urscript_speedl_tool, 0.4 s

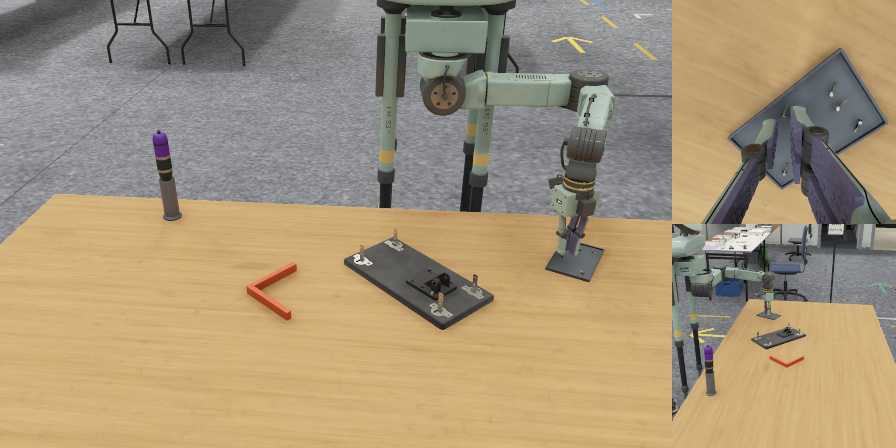R 513 750 1203, 0 100 0, 95 0 32, 12. Base. Camera 788, 0 50 87, 100 1 0

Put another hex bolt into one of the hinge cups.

speedl(in_tool([0.003, -0.002, 0.033, 0.01, 0.00, 0.09]), a=5)
rq_move(229)
set_base([0.000, 0.000, 0.000])
